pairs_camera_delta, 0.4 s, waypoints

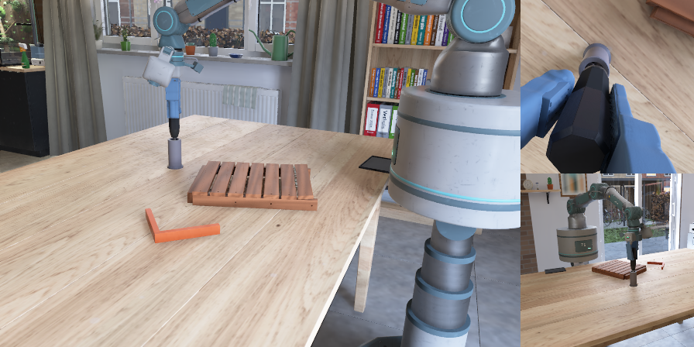R -248 -171 1242, -4 95 30, 6 30 -95, 29. Base. Camera 405, 3 -95 -32

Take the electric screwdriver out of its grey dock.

position x=+5 y=-61 z=-20 rotation rx=+0.1 ry=-0.1 rz=+0.1 grip=-29 | base forward=+0 left=+0 turn_left=+0.0
